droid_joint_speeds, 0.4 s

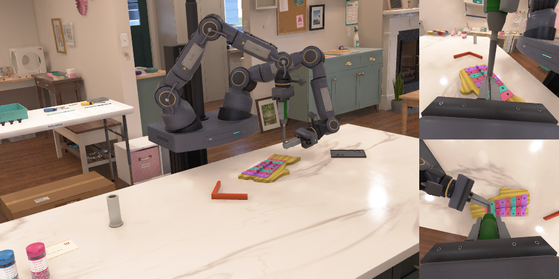R joints -52 53 -9 80 -8 62 29, 403 140 984, -1 -1 -100, 35 -94 0, 29. L joints 28 63 -2 90 41 79 24, 405 150 852, -20 -96 -22, -98 20 1, 3. Torso joints 540. Base. Camera 1759 -1112 1434, -80 52 -28, 56 83 -7

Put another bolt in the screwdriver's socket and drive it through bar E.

[0.00, 0.01, 0.00, 0.01, 0.00, -0.02, 0.00, 1.00, 0.00, 0.00, 0.00, 0.00, 0.00, 0.00, 0.00, 1.00, 0.000, 0.000, 0.000, 0.000]
